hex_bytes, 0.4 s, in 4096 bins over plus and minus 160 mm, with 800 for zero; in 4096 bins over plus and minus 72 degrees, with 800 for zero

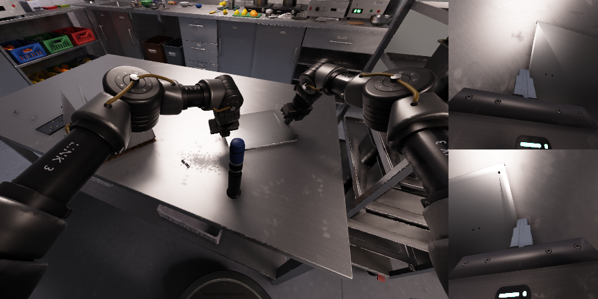R 295 497 641, -7 94 33, 97 -1 23, 0. L -10 497 566, -7 86 50, 97 -5 22, 0. Base. Camera 1274, 0 73 68, 100 0 0

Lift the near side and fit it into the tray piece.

8317FF776800800800FFF84D809786800800800FFF800800800
